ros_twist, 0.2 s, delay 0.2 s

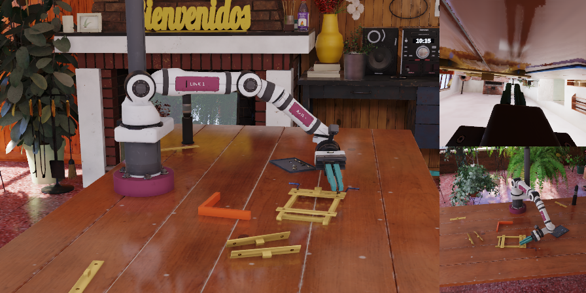R 537 -24 39, 19 -92 -34, 98 20 0, 6. Camera 556 -1611 514, -20 95 -23, 98 20 -1

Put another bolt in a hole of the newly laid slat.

twist: {linear: {x: 0.000, y: 0.006, z: -0.005}, angular: {x: 0.00, y: 0.00, z: 0.00}}
gripper: {position: 0.003}
